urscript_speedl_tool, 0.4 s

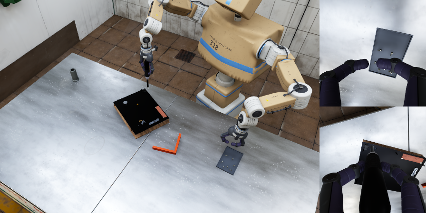R -78 1055 1205, -1 100 -2, 69 -1 -72, 22, tips 0 -19 145, 0 19 146. L 355 1172 774, -15 98 9, 93 17 -32, 12, tips 0 14 130, 0 -14 131. Base. Camera 1270, 0 75 66, 100 0 0

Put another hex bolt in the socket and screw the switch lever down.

speedl(in_tool([-0.018, -0.067, 0.021, 0.00, -0.01, 0.18]), a=5) # right
rq_move(241) # right
set_thumb([0.000, 0.000, 0.000]) # right
set_index([0.000, 0.000, 0.000]) # right
speedl(in_tool([-0.060, 0.098, 0.085, -0.32, -0.03, 0.34]), a=5) # left
rq_move(229) # left
set_thumb([0.000, 0.002, 0.000]) # left
set_index([0.000, 0.000, 0.000]) # left
set_base([0.000, 0.000, 0.000])
